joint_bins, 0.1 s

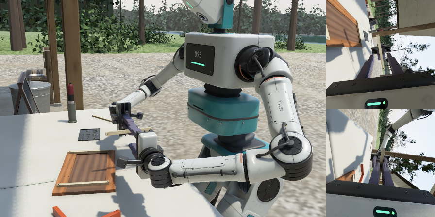R joints 26 49 -53 104 147 -46 -10, 380 -10 911, 1 100 0, 1 0 100, 10. L joints 31 53 -57 97 156 -54 -16, 403 60 910, -1 -100 0, 0 0 100, 48. Torso joints 327. Base. Camera 656 948 1257, -36 -90 -26, -93 37 2

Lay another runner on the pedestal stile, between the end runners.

128 128 128 127 128 128 127 0 124 120 135 127 117 129 136 71 129 128 128 128
